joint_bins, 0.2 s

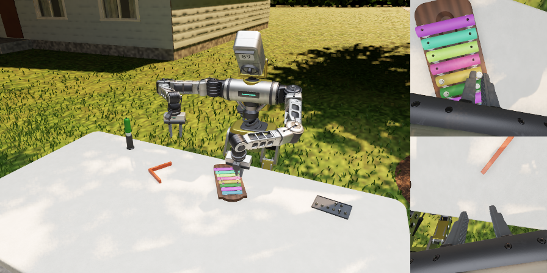R joints 87 80 -82 122 -88 94 25, 349 -330 154, 1 0 -100, 31 -95 0, 40. L joints 72 12 -72 62 -96 105 48, 473 57 68, -34 -5 -94, 1 100 -6, 11. Torso joints 346. Base. Camera 1642 364 835, -84 -34 -43, -37 93 -2

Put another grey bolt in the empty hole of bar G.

128 128 128 128 128 128 128 93 127 121 125 116 127 125 123 19 128 128 128 128
